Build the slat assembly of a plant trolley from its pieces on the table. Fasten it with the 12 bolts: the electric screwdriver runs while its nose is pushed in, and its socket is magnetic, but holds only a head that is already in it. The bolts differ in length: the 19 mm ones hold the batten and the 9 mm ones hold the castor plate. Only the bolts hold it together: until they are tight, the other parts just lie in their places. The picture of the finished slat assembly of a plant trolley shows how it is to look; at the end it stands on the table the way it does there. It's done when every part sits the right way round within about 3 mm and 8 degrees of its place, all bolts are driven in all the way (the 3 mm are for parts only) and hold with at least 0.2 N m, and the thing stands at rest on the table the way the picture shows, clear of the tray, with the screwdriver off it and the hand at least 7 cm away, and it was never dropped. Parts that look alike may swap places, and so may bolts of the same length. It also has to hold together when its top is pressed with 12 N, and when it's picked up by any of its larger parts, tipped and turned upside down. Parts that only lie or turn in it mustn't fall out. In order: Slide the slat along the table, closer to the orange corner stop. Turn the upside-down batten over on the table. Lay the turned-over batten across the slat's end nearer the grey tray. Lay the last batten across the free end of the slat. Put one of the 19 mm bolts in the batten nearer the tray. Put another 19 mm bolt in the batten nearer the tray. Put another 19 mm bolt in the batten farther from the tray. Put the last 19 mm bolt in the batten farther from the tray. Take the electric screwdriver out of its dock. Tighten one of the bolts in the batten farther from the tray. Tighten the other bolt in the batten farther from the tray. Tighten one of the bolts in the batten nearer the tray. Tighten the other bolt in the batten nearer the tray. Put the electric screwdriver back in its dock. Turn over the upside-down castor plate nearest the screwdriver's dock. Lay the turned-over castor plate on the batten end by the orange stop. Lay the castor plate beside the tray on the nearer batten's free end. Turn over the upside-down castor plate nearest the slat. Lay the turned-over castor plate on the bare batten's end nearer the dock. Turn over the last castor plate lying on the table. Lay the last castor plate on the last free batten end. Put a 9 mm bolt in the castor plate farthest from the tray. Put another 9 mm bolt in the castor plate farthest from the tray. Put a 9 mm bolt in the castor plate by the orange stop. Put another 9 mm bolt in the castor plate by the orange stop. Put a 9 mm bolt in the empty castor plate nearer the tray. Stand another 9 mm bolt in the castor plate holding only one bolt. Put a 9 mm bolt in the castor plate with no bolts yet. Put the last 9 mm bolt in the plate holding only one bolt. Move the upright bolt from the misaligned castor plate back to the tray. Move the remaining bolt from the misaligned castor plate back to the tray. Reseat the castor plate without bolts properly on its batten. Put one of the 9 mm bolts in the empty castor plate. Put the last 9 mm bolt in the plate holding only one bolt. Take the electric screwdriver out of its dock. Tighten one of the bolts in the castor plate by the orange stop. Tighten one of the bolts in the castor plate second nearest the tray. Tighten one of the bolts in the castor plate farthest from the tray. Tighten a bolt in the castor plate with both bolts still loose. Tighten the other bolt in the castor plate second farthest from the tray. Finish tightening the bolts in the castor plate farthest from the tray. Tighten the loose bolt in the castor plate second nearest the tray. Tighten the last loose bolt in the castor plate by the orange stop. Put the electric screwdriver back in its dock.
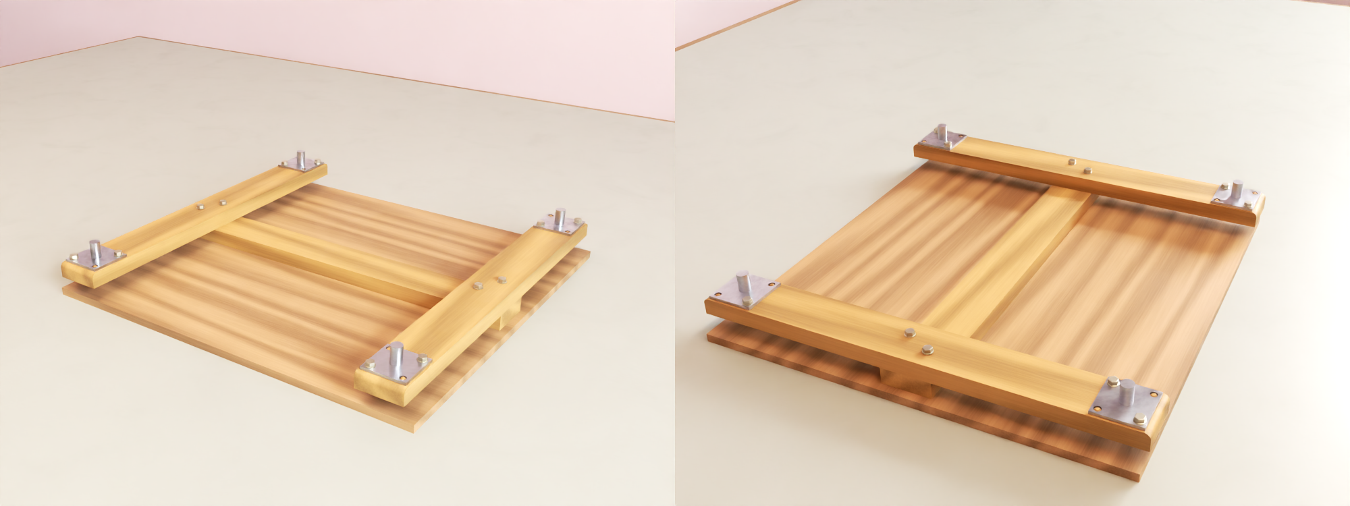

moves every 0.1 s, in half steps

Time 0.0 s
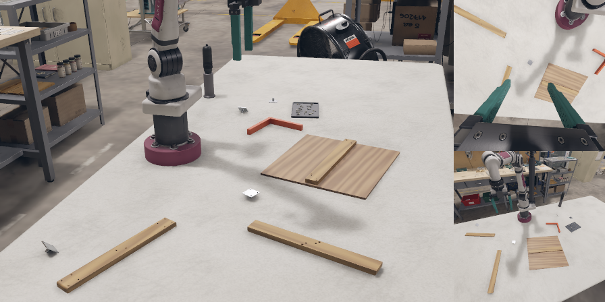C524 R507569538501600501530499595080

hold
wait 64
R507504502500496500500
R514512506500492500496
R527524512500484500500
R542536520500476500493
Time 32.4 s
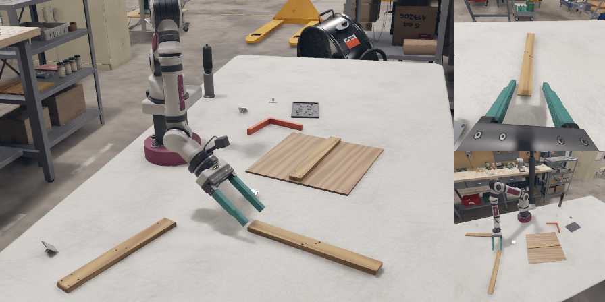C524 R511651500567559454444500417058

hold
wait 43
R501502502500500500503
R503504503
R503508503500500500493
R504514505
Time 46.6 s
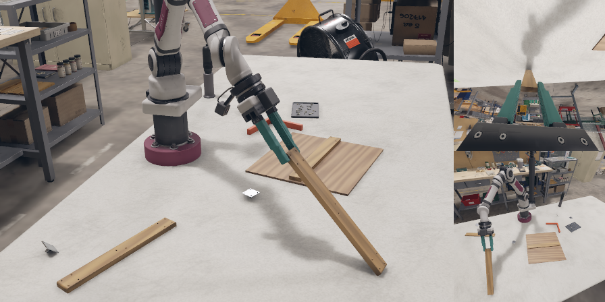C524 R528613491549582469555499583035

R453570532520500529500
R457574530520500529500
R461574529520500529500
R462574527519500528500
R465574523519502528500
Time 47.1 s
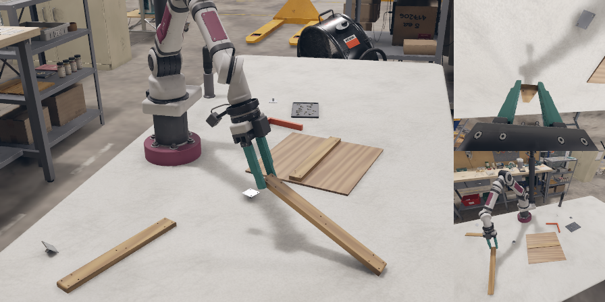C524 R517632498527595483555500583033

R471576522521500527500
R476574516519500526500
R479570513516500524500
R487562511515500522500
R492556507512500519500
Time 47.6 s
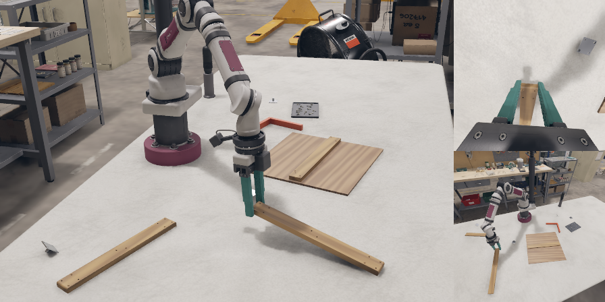C524 R511651502505600498556499583033

R495548506509500514500
R495540504508500512500
R497532503507500510500
R498522501504500507500
R498512501
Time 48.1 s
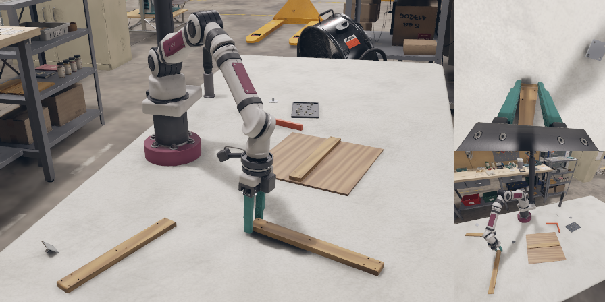C524 R510661503494600505556499583035

R498504501501500502500
hold
hold
hold
R500502500500500500515
hold
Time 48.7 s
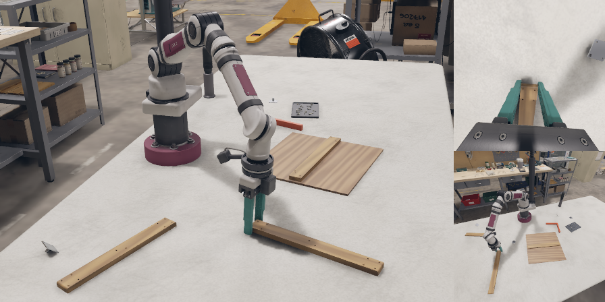C524 R510661503494600505556499583034

hold
hold
hold
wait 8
R501496502
R501488502
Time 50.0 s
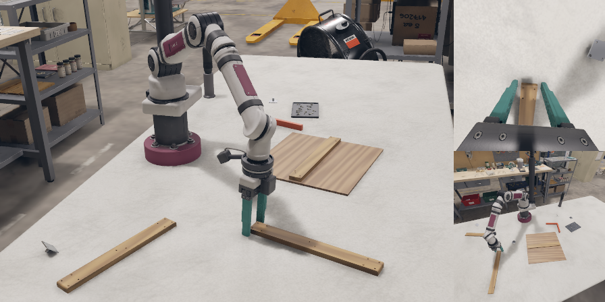C524 R510661503494600505556499583049

R504480499
R511474494
R522470485
R533470473499500498500
R549476462496500495500
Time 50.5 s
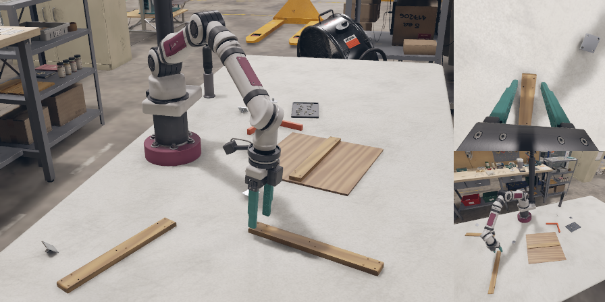C524 R514654500494600505556499583049

R563486455495500491500
R572496450492500488500
R579502444488500483500
R576504447485500480500
R568504456485500480500
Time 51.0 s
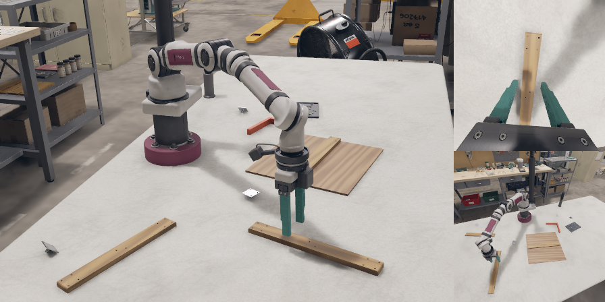C524 R533652488505600498556499583049

R554504466488500483500
R538504475489500487500
R524504484493500492500
hold
hold
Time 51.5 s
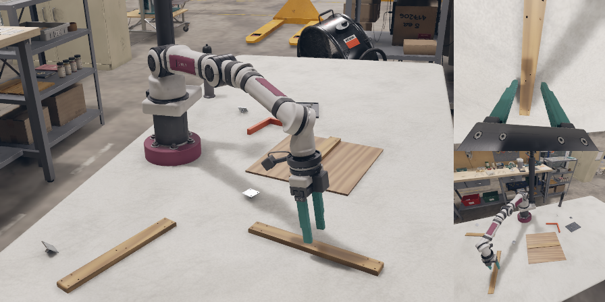C524 R542653482515599492556499583049

hold
hold
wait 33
R500502500500500500505
R496506501
R494512500
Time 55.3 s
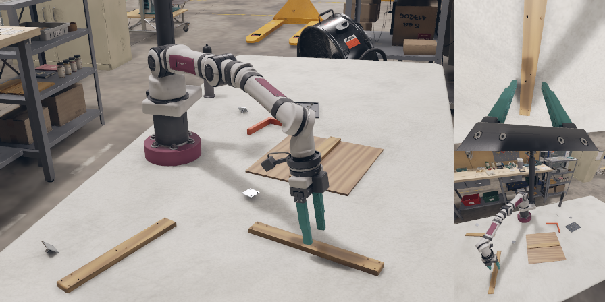C524 R542654482515598491556499583054

R494518500
R494524500
R496524499
R500520500
R502514499499500498503
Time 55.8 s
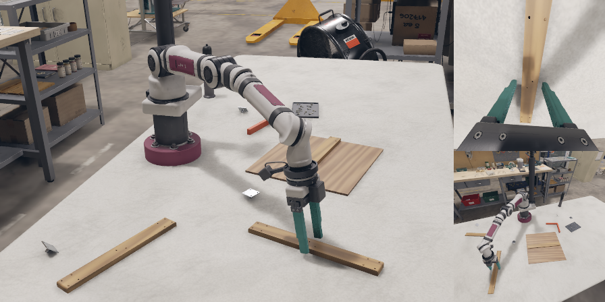C524 R540659482515598491556499583054

R500508500
R500502500500500500495
R500500500
hold
hold
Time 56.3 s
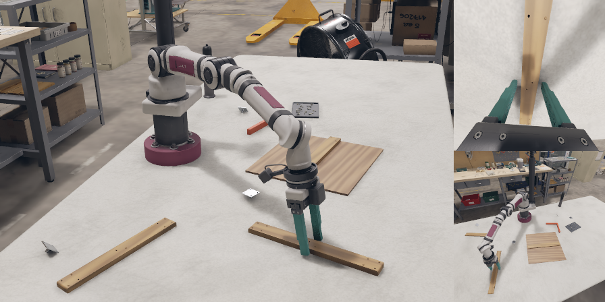C524 R540660482515598491556499583052

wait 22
R500500500500500500460
R500500500500500500460
R500500500500500500460
R500500500500500500463
hold
hold
hold
hold
hold
hold
hold
hold
hold
hold
hold
hold
hold
hold
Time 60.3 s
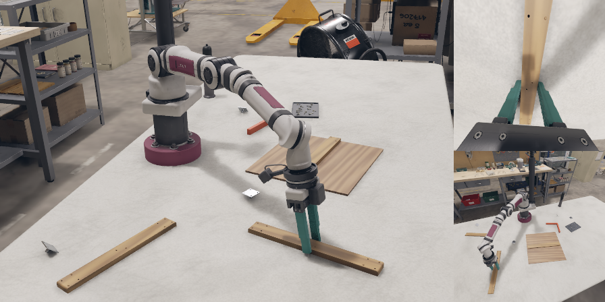C524 R540660482515598491556499583034

R500494500
R500486500
R501472502
R502456506
R508446518
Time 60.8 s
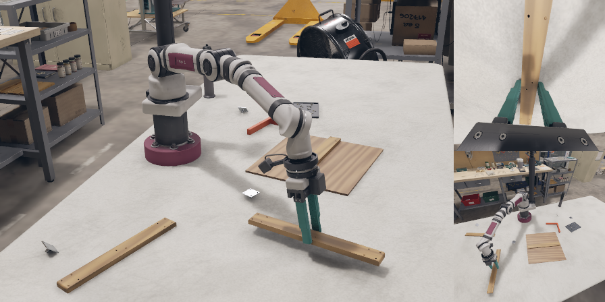C524 R541653483516598491556499583034

R517446533
R526452550
R534458569
R540464582501498502500
R544470587
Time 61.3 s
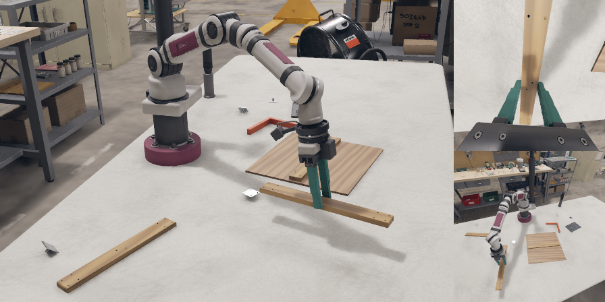C524 R549642500515598490555500583034

R543476591502498499500
R538480595
R534482594
R534484594503498501500
R534486594
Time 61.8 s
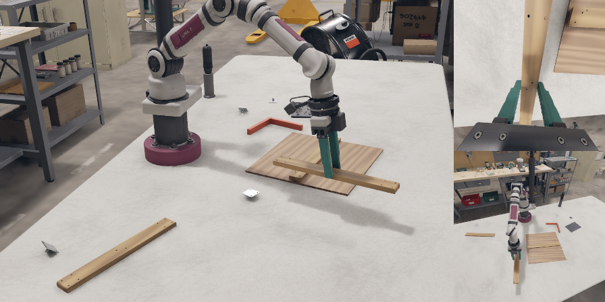C524 R558637524515598490554500584034

R533488597
R529490598502498499500
R527494598
R524498597
R521498598
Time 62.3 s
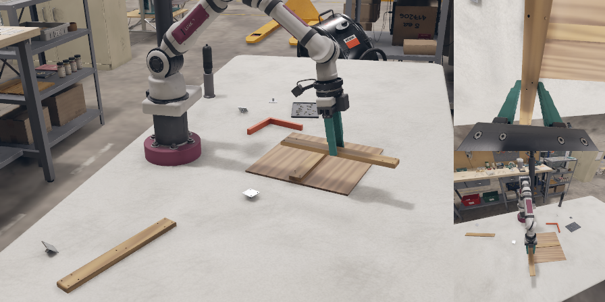C524 R565635550516598490554500584034

R521500598503498501500
R521504598
R519508599502498499500
R517508600
R515510600502498499500
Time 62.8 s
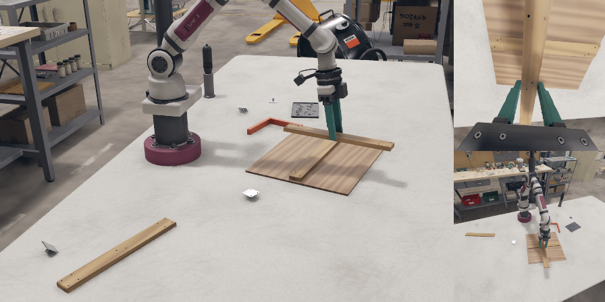C524 R569636576516598490553500585034

R513514601
R510518599
R508520600502498499500
R504522593
R499526584503498501500
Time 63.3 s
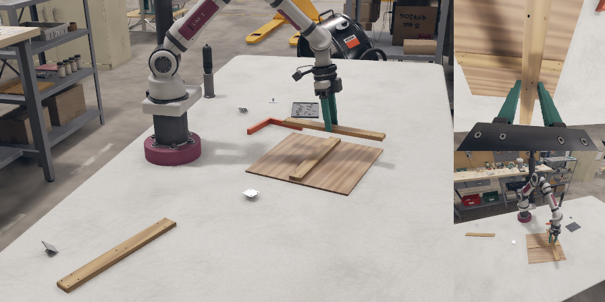C524 R570641602516598491552500586034

R499524563
R501518542502498499500
R500510521
hold
R501500502
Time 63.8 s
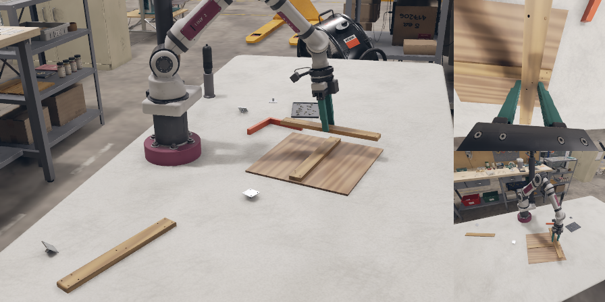C524 R570645610516598492551499586034

hold
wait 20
R501500502
R502504506
R506510513
R513518521
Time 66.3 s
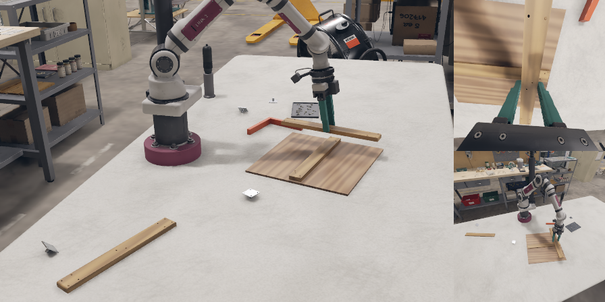C524 R571646612515598492551499586034

R519524528
R520526529502500499500
R517528528
R512524519
R507518510
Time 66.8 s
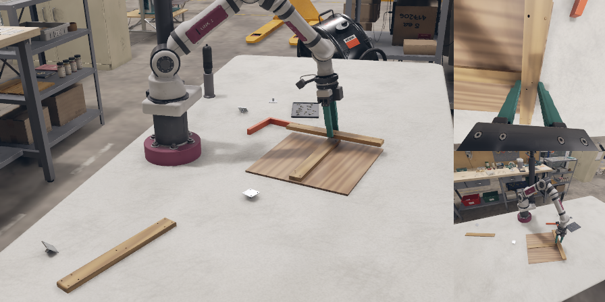C524 R575653618515599492551499586034

R504514505
R501510502
R500506500
R500506500
R500506500
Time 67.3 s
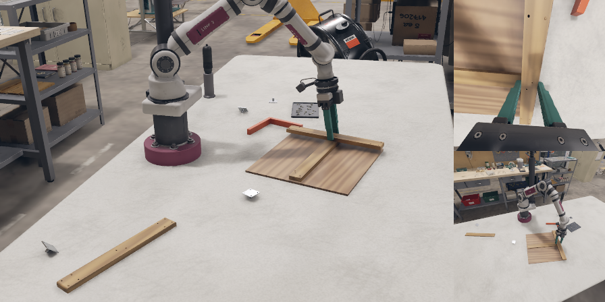C524 R576656618516598492551499586034

R500504500
hold
R500502500
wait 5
R500504500500500500514
hold
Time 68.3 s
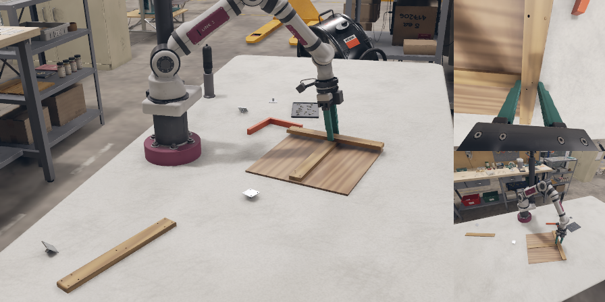C524 R576656618516598492551499586041

hold
R500500500
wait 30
R500498500
R499492498
R497482499
